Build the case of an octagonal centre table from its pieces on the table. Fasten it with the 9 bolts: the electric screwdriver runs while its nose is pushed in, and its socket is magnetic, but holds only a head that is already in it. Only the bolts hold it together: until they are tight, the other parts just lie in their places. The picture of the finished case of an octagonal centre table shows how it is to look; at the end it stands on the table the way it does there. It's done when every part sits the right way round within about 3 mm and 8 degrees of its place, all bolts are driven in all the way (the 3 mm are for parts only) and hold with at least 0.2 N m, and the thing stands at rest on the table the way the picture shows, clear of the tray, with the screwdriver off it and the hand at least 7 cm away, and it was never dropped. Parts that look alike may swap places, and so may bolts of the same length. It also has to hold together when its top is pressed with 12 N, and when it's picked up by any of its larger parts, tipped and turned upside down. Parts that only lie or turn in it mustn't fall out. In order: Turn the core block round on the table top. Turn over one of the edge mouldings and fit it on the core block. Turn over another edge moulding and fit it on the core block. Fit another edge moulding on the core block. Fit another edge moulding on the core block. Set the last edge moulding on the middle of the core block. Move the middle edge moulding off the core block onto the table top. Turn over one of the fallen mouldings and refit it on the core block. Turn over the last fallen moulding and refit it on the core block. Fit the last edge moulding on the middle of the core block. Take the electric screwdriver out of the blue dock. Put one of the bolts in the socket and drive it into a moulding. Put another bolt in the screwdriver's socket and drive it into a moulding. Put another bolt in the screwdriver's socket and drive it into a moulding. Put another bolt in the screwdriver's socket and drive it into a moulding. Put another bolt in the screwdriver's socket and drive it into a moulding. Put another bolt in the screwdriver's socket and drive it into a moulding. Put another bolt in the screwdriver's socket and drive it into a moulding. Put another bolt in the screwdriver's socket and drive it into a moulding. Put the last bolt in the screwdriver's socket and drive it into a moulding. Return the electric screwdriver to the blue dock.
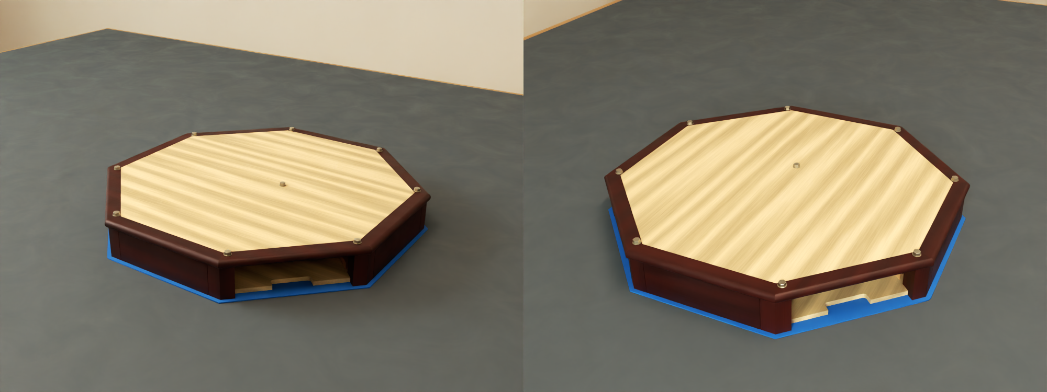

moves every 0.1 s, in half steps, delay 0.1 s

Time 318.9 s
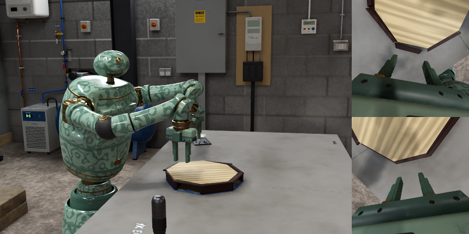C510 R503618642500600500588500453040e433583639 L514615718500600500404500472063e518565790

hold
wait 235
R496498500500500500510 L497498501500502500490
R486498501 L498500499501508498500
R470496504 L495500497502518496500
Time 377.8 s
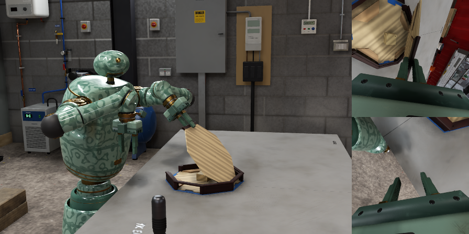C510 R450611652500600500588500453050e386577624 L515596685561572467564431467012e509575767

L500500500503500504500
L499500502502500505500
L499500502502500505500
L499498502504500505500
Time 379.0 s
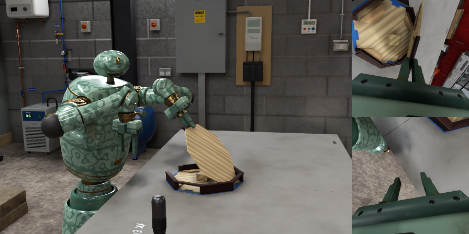C510 R450611652500600500588500453050e386577624 L515596685556578470569437464007e508574766

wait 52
L499498502
L499494502
L498492504
L496488503
L496486503e499500497
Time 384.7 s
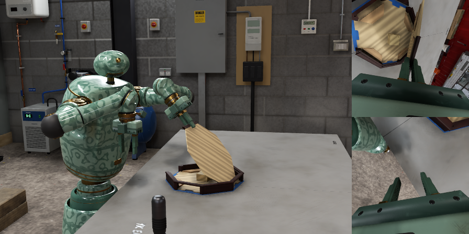C510 R450611652500600500588500453050e386577624 L515595685555578470569437464007e508573766

L497486501
L497486501
L499482502
L498478504
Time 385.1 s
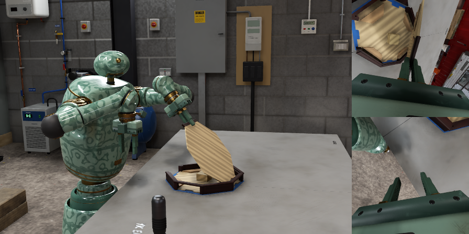C510 R450611652500600500588500453050e387577624 L514592685555578470569438464007e508572766

L496476503
L497472501
L497468501499500497500
L500464500497500496500
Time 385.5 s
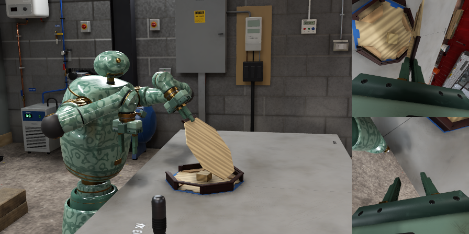C510 R450611652500600500588500453050e387577624 L514587685555578471569438464007e507568765

L500462500496500495500
L500462500497500494500
L500462500497500494500
L498462499497500494500
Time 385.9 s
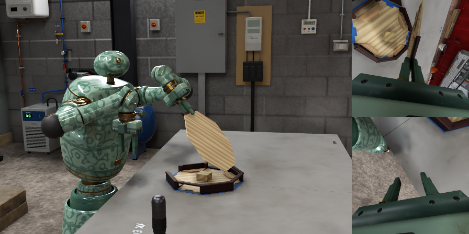C510 R450611652500600500588500453050e387577624 L514579685557576469567435465007e506563765

L500468500497500494500
L500478500497500494500
L500486500
hold
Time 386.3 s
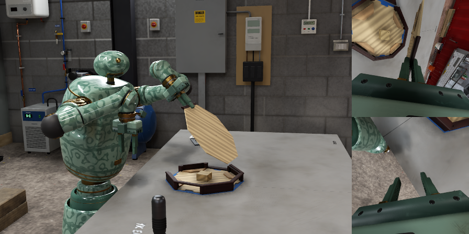C510 R450611652500600500588500453050e387577624 L514574685560573468565432466007e505561765

hold
hold
hold
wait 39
B497498505
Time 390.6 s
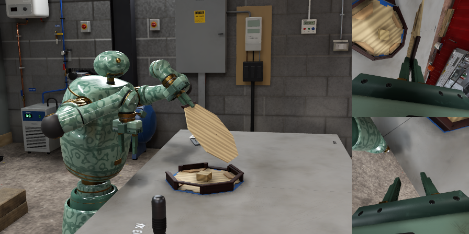C510 R450611652500600500588500453050e387577624 L514574685560573468565432466007e505561765

B489494519
B480488537
B473482551
B469480557
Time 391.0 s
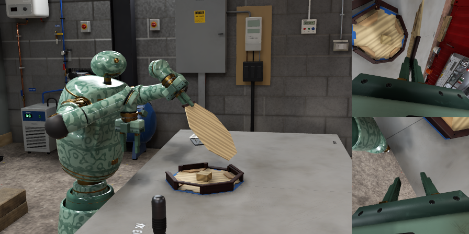C510 R452611658500600500593500462050e392577624 L513574698563573474568432473007e496561776

B469480558
B472483551
B479488537
B489493520
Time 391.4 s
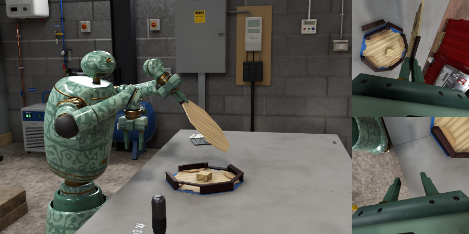C510 R454611668500600500597500477050e400577625 L508573717566573484571432484007e480561791

hold
hold
hold
hold
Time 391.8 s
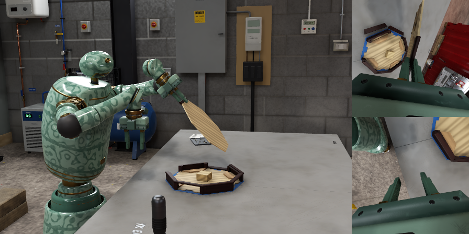C510 R455611668500600500597500477050e401577625 L508574717566573485571432484007e479561792

L497496501
hold
hold
hold
hold
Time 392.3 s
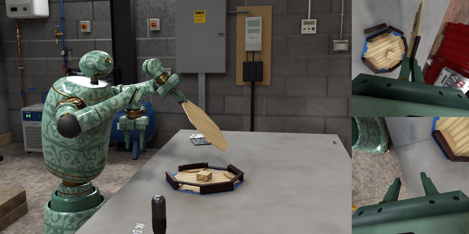C510 R455611668500600500597500477050e401577625 L508574717566573484571432484007e479561792

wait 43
L499498502498498499500
L500498504496494500500
L502498508487488502500
L505498512482480504500
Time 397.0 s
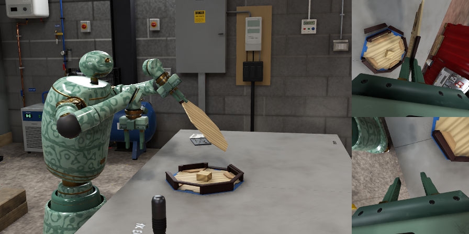C510 R455611668500600500597500477050e401577625 L509574717566573485572432488007e479560793

L509498516477474505500
L511498517474470506500
L511500517473468508500
L511500517471466507500
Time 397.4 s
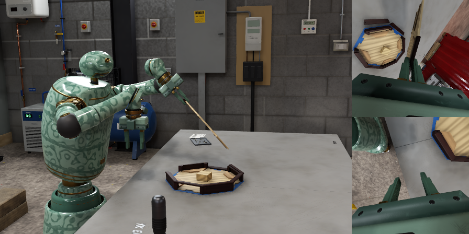C510 R455611668500600500597500477050e401577625 L511574720565574485576437516007e480559796

L510498519471466507500
L510498519473468508500
L510500519473468508500
L510500519471466507500
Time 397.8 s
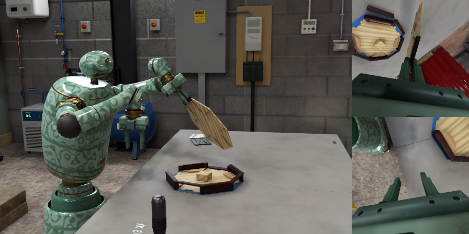C510 R455611668500600500597500477050e401577625 L514574724564576485572449548007e481558800

L510498519471466507500
L512498520474466506500
L512500520474468506500
L510500519471468507500
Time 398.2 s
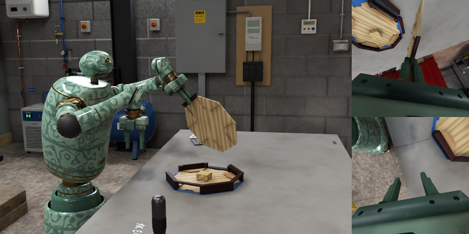C510 R455611668500600500597500477050e401577625 L517575729562577486556469576007e482558805

L510500519471466507500
L513498518474466506500
L511498517474468506500
L511498517474468506500
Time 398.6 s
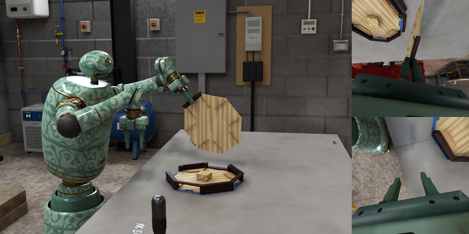C510 R455611668500600500597500477050e401577625 L519575732561577485538487592007e482557809

L511498517474468506500
L511498517474468506500
L510500519473468508500
L510500519473466508500
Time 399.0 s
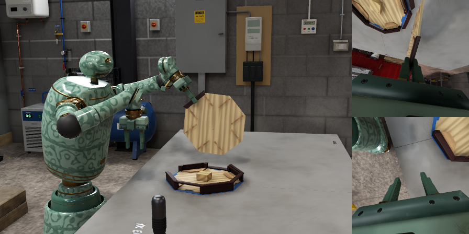C510 R455611668500600500597500477050e401577625 L522576736560578484514508599007e483557813

L511500517474466506500
L509498516476468507500
L510500519476468507500
L512500520474466506500
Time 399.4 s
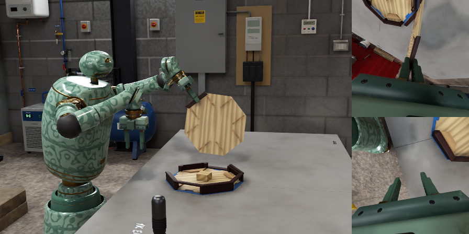C510 R455611668500600500597500477050e401577625 L525576741559579484485530594007e483557817

L511500517474466506500
L511500517474466506500
L509500516474468506500
L511498517474468506500
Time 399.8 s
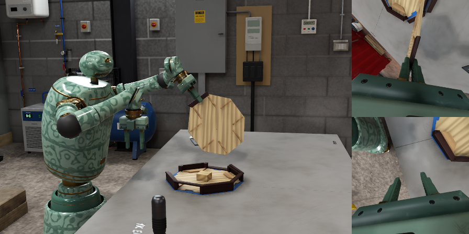C510 R455611668500600500597500477050e401577625 L527577744559579484463544581007e483557821

L511498517473466508500
L511498517475466509500
L511498517474466506500
L509498516474468506500
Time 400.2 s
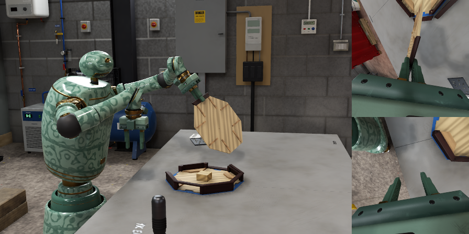C510 R455611668500600500597500477050e401577625 L530577748558580482439557555007e483557824

L509500516473468508500
L511498517475466509500
L510498519476466507500
L508498518474466506500
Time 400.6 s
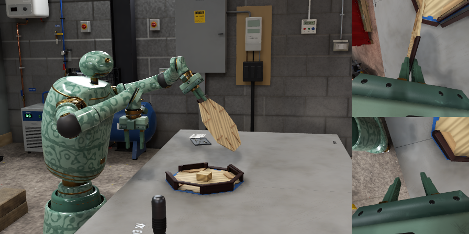C510 R455611668500600500597500477050e401577625 L532577751556580481425559529007e482557828

L510500519474468506500
L510500519473468508500
L511500517473466508500
L511500517476466507500
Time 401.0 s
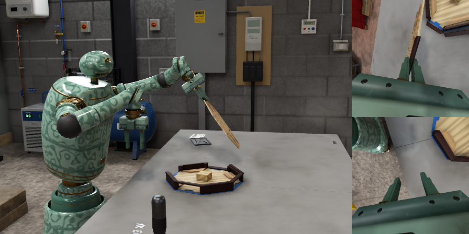C510 R455611668500600500597500477050e401577625 L535578756556580479418556493007e482558832

L511500517476466507500
L510498519473466508500
L510498519473466508500
L509498516473468508500
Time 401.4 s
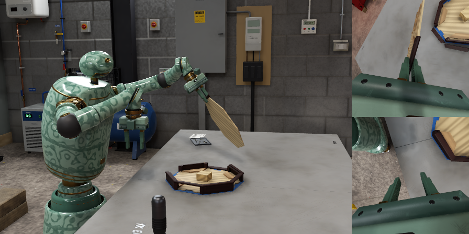C510 R455611668500600500597500477050e401577625 L538578759556580478419547465007e481558835

L509500516475468509500
L509500516475468509500
L511498517473466508500
L511498517473466508500
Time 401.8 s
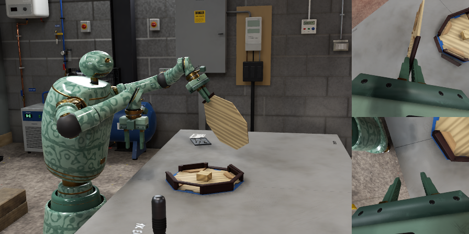C510 R455611668500600500597500477050e401577625 L540579763556579477429532437007e481559838

L512498516473468508500
L512498516473466508500
L511498517475466509500
L510498519475468509500
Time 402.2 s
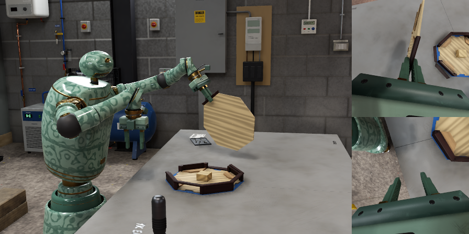C510 R455611668500600500597500477050e401577625 L543579766557579475447512416007e480560840

L510498519473468508500
L510496519473468508500
L511496517473468508500
L512498516473466508500
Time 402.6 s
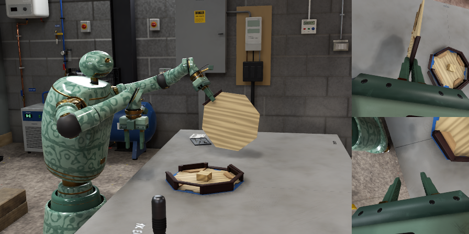C510 R455611668500600500597500477050e401577625 L546579771557578473472488405007e479561844

L512500516472466510500
L513500518472468510500
L513498518473468508500
L511498517473468508500
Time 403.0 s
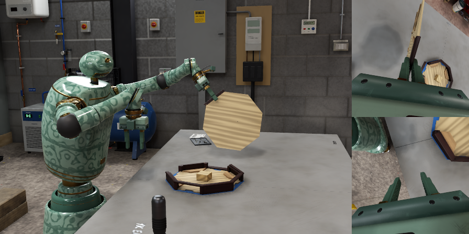C510 R455611668500600500597500477050e401577625 L549579774558577472495469405007e479562846

L509500516472468510500
L509498516472468510500
L509498516472470510500
L509498516472468510500
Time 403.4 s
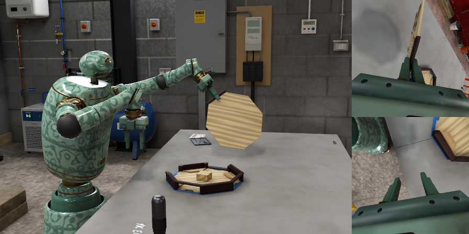C510 R455611668500600500597500477050e401577625 L551580777559575470521450416007e478563848

L511498517472468510500
L513498518472468510500
L511498517472468510500
L509498516473470508500
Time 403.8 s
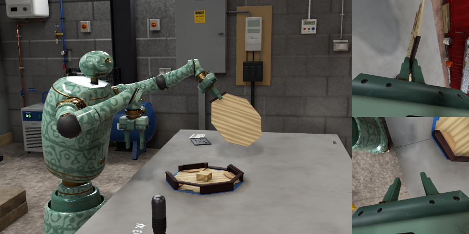C510 R455611668500600500597500477050e401577625 L555580782560574469547436440007e477564850

L510500515473472508500
L510506515475474509500
L508518511481478506500
L504530509487484502500
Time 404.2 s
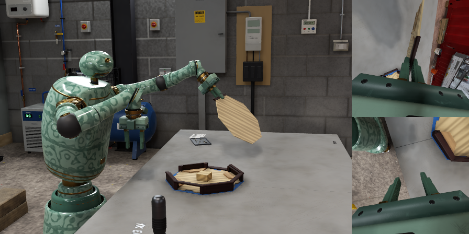C510 R455611668500600500597500477050e401577625 L557581784561572467561431461007e477566853

L502542505492492502500
L500552504
L499554502
L497548501
